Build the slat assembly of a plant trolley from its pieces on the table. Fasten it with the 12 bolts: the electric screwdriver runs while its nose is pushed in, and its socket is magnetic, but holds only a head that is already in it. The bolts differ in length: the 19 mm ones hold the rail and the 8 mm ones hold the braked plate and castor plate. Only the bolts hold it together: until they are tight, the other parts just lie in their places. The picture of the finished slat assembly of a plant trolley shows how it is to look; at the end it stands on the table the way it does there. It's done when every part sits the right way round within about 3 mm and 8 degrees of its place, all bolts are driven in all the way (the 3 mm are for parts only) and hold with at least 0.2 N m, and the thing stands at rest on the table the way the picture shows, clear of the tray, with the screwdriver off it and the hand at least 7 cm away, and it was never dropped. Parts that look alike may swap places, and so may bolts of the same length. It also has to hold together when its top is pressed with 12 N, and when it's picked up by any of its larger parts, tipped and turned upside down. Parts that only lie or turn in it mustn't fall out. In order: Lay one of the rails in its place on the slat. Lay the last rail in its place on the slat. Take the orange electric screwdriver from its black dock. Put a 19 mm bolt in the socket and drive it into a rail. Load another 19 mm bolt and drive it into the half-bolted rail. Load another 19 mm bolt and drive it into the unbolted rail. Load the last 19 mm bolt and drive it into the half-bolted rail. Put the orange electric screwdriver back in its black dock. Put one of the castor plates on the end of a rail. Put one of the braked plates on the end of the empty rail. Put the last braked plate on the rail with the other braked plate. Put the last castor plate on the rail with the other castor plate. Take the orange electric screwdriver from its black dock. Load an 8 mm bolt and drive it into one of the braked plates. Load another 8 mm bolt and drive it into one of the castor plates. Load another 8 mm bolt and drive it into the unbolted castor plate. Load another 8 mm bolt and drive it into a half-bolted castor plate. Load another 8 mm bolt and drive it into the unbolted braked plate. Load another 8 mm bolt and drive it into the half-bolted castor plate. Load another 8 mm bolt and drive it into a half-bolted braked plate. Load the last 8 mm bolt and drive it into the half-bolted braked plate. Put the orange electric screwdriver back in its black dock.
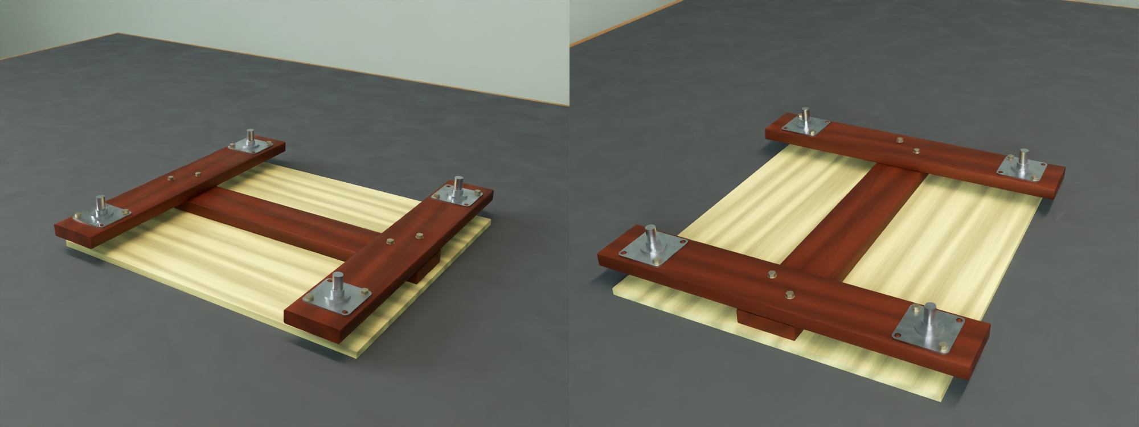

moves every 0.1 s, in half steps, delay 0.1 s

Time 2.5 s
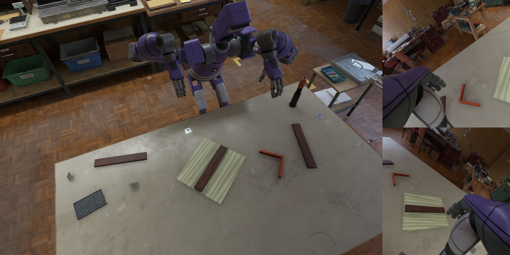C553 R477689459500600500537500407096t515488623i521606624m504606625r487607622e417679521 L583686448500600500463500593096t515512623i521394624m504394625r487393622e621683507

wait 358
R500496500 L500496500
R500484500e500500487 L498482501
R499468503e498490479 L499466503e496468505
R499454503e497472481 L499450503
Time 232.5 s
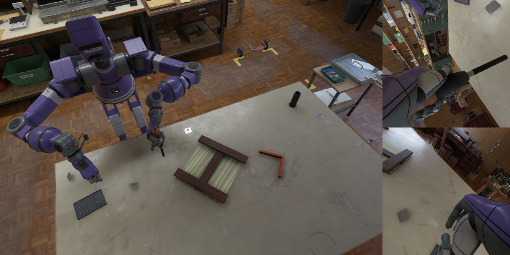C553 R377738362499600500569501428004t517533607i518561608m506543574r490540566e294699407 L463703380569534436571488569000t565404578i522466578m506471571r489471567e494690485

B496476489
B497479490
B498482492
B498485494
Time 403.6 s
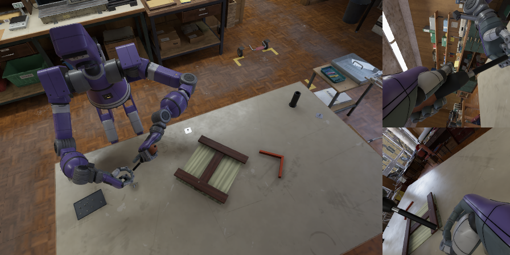C553 R419742370570527566555538426000t518540606i519553608m506544566r490542559e322742409 L449712361526557422571544556000t565404578i522469574m505474567r489474563e486703478

Rt500497500i500503500
Rt500493501i499507500m500500502r500499503
Rt500495500i499507500r500499505
Rt500496500m500500505r500499505
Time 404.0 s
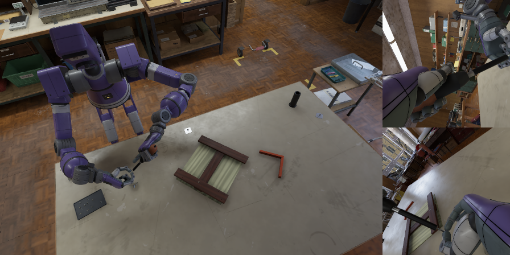C553 R419742370570527566555538426000t518537607i519556608m506544567r490542560e322742409 L449712361526557422571544556000t565404578i522469574m505474567r489474563e486703478

Rm500499505r500499504
hold
R497500499m500500502 L503496501
R490498494m500500502r500500501 L507490501
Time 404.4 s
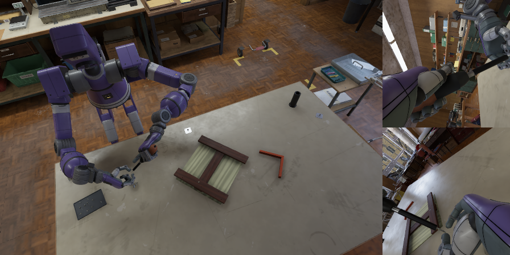C553 R419742370570527566555538426005t518533607i518561608m506544572r490540565e322742409 L449712361526557422571544556000t565404578i522469574m505474567r489474563e486703478

R483494484 L514482501
R472488472 L522476502502498499500
R464488467496500502500 L531478499503496496500
R458490472490498507500 L542488498506492490500
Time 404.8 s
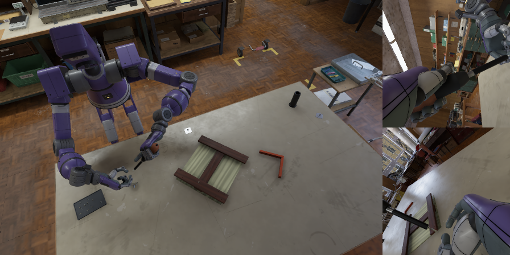C553 R417741368570527566555538426005t518533607i518562608m506543574r490540566e320740407 L452710361527557422571543556000t565404578i522469574m505474567r489474563e487700479

R456494480484494513500 L553500497508486485500
R457494487478492518500 L564510500509482479500
R460494489474492520500 L574520499509478475500
R462490488471490522500 L583522499510476472500
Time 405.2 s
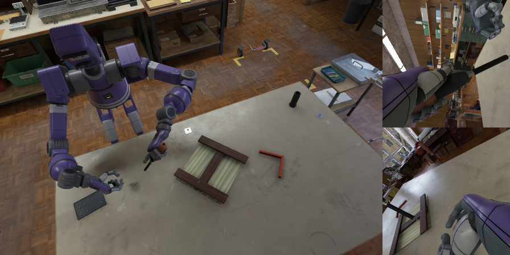C553 R407739362566537565555536424005t518533607i518562608m506543574r490540566e315736404 L462708361537557427570535563000t565404578i522469574m505474567r489474563e488697479

R461492486471490522500 L583522499510476472500
R459492487471490522500 L582520497510476472500e498494492
R459496490471490522500 L578518497512476471500
R458494488471490522500 L580516497512476471500
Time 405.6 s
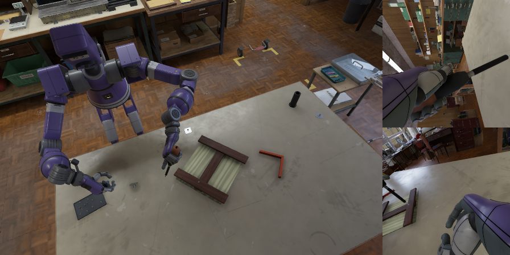C553 R398739359554560559555528421005t518533607i518562608m506543574r490540566e310730401 L481713361560552439563516576000t565404578i522469574m505474567r489474563e488697479

R459498490471490522500 L577522496511478474500
R461494491470490520500 L572524496508480477500
R461494491471490522500 L562528497507482478500
R461496491473490521500 L546534498505486484500
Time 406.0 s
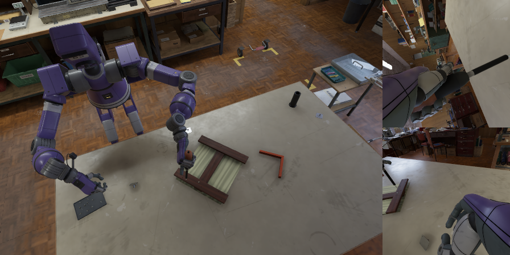C553 R388738356537581545557519420005t518533607i518562608m506543574r490540566e304726399 L500718360580540456549497587000t565404578i522469574m505474567r489474563e487697475

R460496489472490519500 L530540498503490489500
R459496490470490520500 L515542499503494494500
R460496492470490520500 L506538499
R461496494472490519500 L500528500
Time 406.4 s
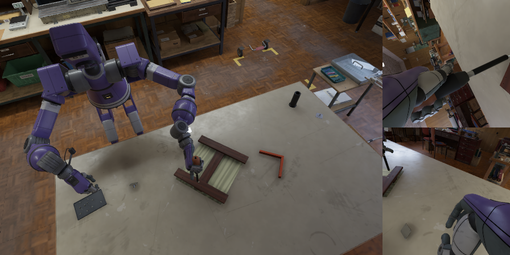C553 R379738353521594528561510421005t518533607i518562608m506543574r490540566e298722399 L508725360587533464541490590000t565404578i522469574m505474567r489474563e485702473

R463498495475492518500 L498516501
R465498494477492517500
R469498493481494515500
R472498494483496511500
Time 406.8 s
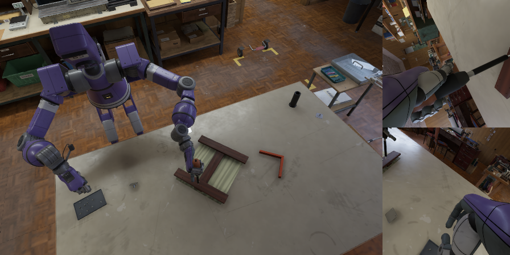C553 R370737351506599510565504424005t518533607i518562608m506543574r490540566e292719400 L508730360587533464541489590000t565404578i522469574m505474567r489474563e484704472

R475500495489496508500
R481500494494498505500
R486500496496498502500
L500500500
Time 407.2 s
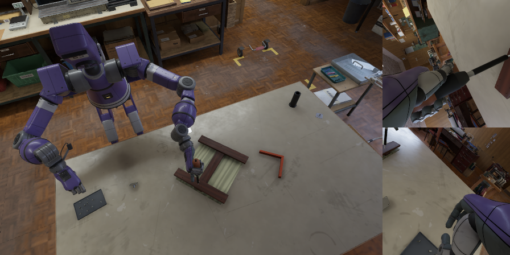C553 R365737350500600501566501425005t518533607i518562608m506543574r490540566e288718401 L508730360587533464541489590000t565404578i522469574m505474567r489474563e484704472

hold
hold
hold
hold
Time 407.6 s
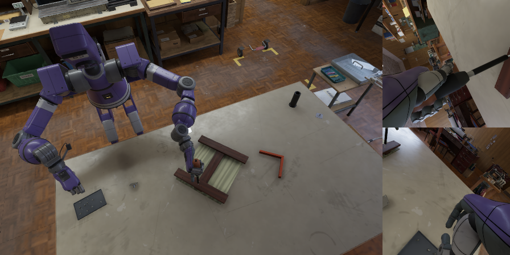C553 R364737349499600500567501426005t518533607i518562608m506543574r490540566e288718402 L508730360587533464541489590000t565404578i522469574m505474567r489474563e484704472

hold
hold
hold
hold
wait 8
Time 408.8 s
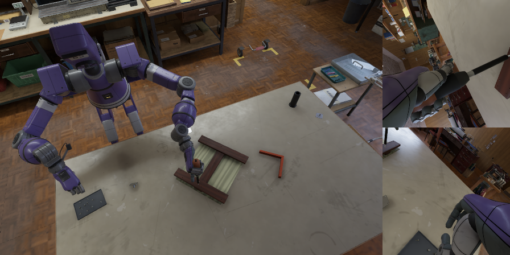C553 R364737349499600500567501426005t518533607i518562608m506543574r490540566e288718402 L508730360587533464541489590000t565404578i522469574m505474567r489474563e484704472

hold
hold
hold
hold
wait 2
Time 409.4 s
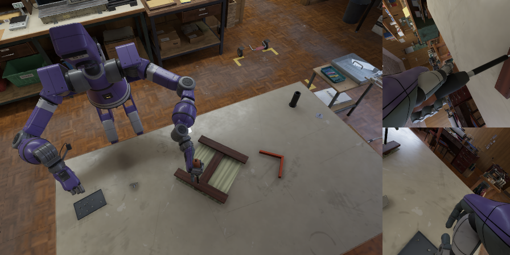C553 R364737349499600500567501426005t518533607i518562608m506543574r490540566e288718402 L508730360587533464541489590000t565404578i522469574m505474567r489474563e484704472

hold
hold
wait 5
L500498500
L505500497
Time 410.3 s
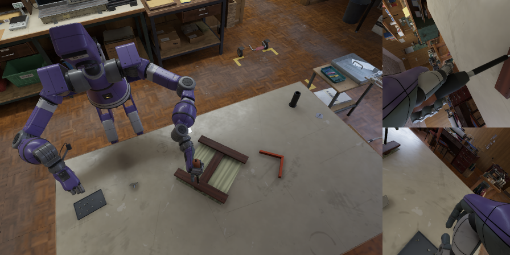C553 R364737349499600500567501426005t518533607i518562608m506543574r490540566e288718402 L508730360587533464541489590000t565404578i522469574m505474567r489474563e484704472

L511502492
L517502489
L517502489
L512504493
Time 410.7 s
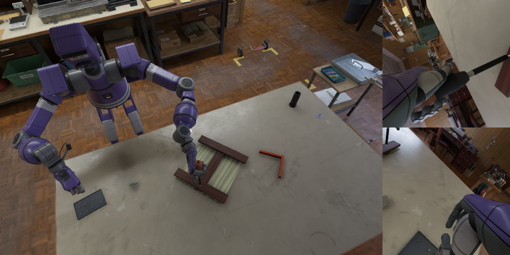C553 R364737349499600500567501426005t518533607i518562608m506543574r490540566e288718402 L511730358587533464541489591000t565404578i522469574m505474567r489474563e484704471

L507506496
L504506498
hold
L500502500
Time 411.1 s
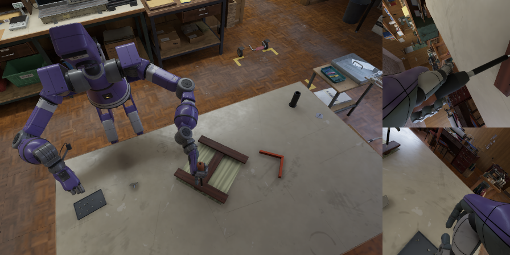C553 R364737349499600500567501426005t518533607i518562608m506543574r490540566e288718402 L513732357587533464541489590000t565404578i522469574m505474567r489474563e483704470

hold
hold
hold
hold
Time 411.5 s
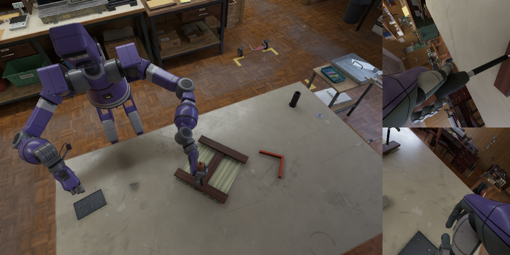C553 R364737349499600500567501426005t518533607i518562608m506543574r490540566e288718402 L513732357587533464541489590000t565404578i522469574m505474567r489474563e483704470

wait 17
L497500499
L493502499
Le502496499
L494502501i500500496
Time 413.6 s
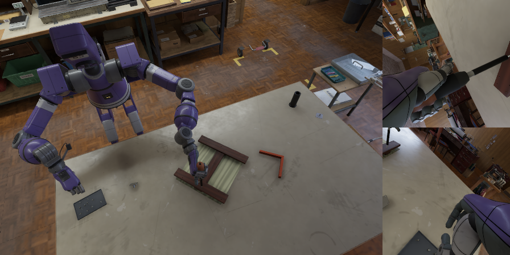C553 R364737349499600500567501426005t518533607i518562608m506543574r490540566e288718402 L512732357587533464541489590000t565404578i521469574m505474567r489474563e483704470

R500500500
L496498502
hold
hold
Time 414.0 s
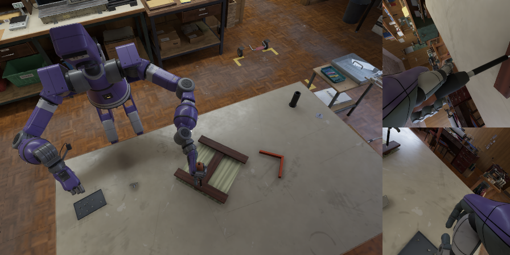C553 R364737349499600500567501426005t518533607i518562608m506543574r490540566e288718401 L512733357587533464541489590000t565404578i521469574m505474567r489474563e483704470

L498498501
hold
L502500499
L504502498
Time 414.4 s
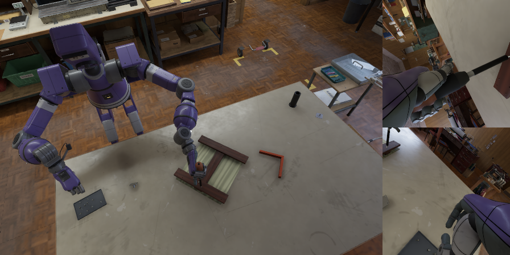C553 R364737349499600500567501426005t518533607i518562608m506543574r490540566e288718402 L511732357587533464541489590000t565404578i521469574m505474567r489474563e483704470

L504500498
hold
hold
hold
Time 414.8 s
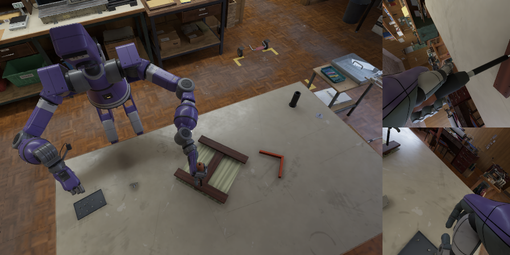C553 R364737349499600500567501426005t518533607i518562608m506543574r490540566e288718402 L512733357587533464541489590000t565404578i521469574m505474567r489474563e483704470

hold
hold
hold
L498500501
L500504500
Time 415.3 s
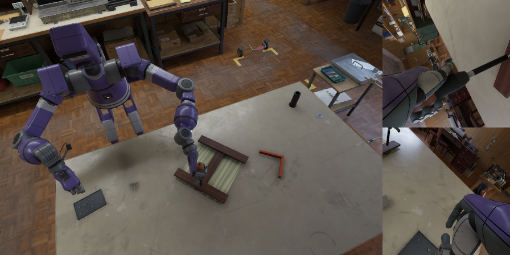C553 R364737349499600500567501426005t518533607i518562608m506543574r490540566e288718402 L512733357587533464541489590000t565404578i521469574m505474567r489474563e483704470

L500508500
L498510501
L497508499
L497508499
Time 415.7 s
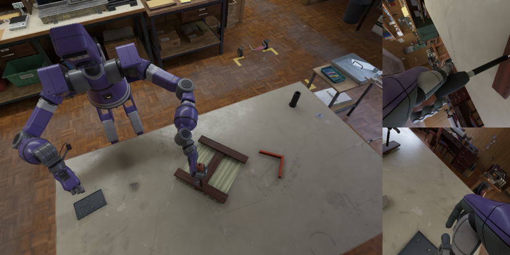C553 R364737349499600500567501426005t518533607i518562608m506543574r490540566e288718402 L512734357587533464541489590000t565404578i521469574m505474567r489474563e483705470

L500508500
L500510500
L500512500
L500512500
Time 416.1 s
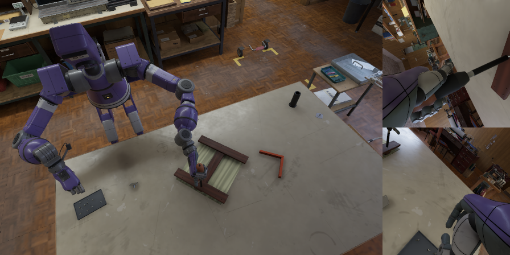C553 R364737349500600500567500426005t518533607i518562608m506543574r490540566e288718402 L512735357587533464541489590000t565404578i521469574m505474567r489474563e483706469

hold
hold
L500510500
hold
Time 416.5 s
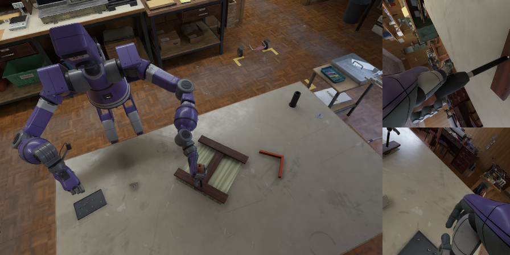C553 R364737349500600500567500426005t518533607i518562608m506543574r490540566e288718402 L512736357587533464542489590000t565404578i521469574m505474567r489474562e483706469

hold
hold
hold
L498510501
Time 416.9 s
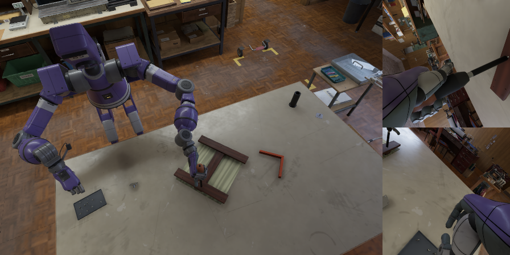C553 R364737349500600500567500426005t518533607i518562608m506543574r490540566e288718402 L512736357587533464542489590000t565404578i521469574m505474567r489474562e483706469

hold
hold
hold
hold
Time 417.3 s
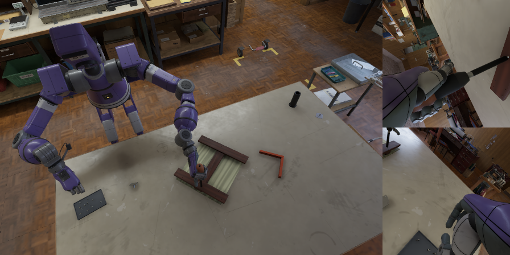C553 R364737349500600500567500426005t518533607i518562608m506543574r490540566e288718402 L512736357587533464542489590000t565404578i521469574m505474567r489474562e483706469

L500510500
hold
hold
hold
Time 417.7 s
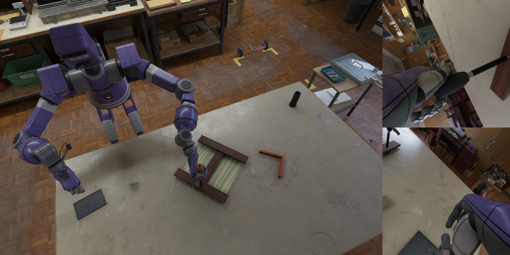C553 R364737349500600500567500426005t518533607i518562608m506543574r490540566e288718402 L512736357587533464541489590000t565404578i521469574m505474567r489474562e482706469

hold
hold
L497510499
hold
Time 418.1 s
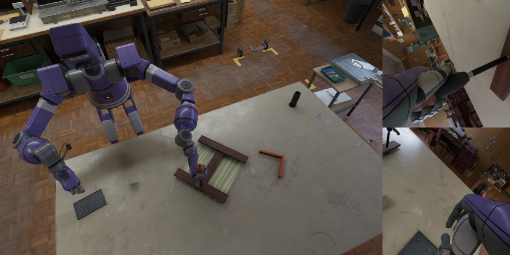C553 R364737349500600500567500426005t518533607i518562608m506543574r490540566e288718402 L512736357587533464541489590000t565404578i521469574m505474567r489474562e482706469

L498510501
hold
hold
L500510500
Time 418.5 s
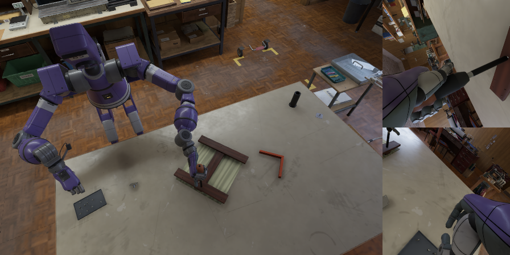C553 R364737349500600500567500426005t518533607i518562608m506543574r490540566e288718402 L512736357587533464542489590000t565404578i521469574m505474567r489474562e482706469

hold
hold
L500510500
hold
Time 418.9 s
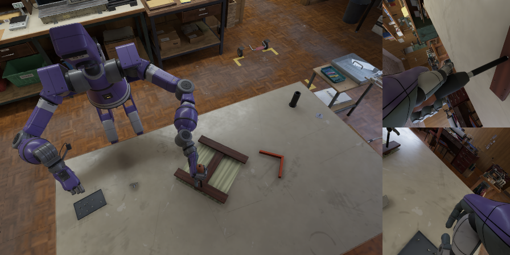C553 R364737349500600500567500426005t518533607i518562608m506543574r490540566e288718402 L512737357587533464541489590000t565404578i521469574m505474567r489474562e482706469

hold
hold
hold
hold
